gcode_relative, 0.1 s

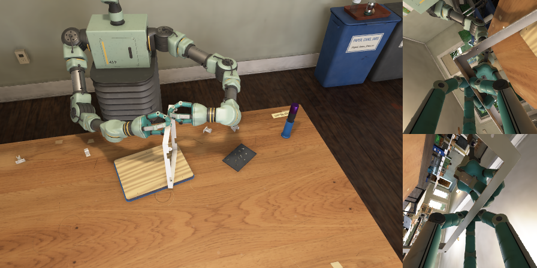R 575 237 309, 14 95 29, -5 -28 96, 0, tips 0 -9 142, 6 4 142, -5 4 142. L 519 245 308, -16 -99 -5, 1 5 -100, 0, tips 0 6 142, 5 -5 142, -5 -5 142. Base. Camera 1437 295 1165, -68 6 -73, 7 100 2

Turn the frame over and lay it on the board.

T1 G91 G1 X0.0 Y0.0 Z0.0 A0.0 B0.0 C0.0 S22.4
T1 M100 (thumb) 0.0 -1.8 0.4
T1 M100 (middle) -1.6 0.5 0.4
T2 G91 G1 X0.0 Y0.0 Z0.0 A0.0 B0.0 C0.0 S24.7
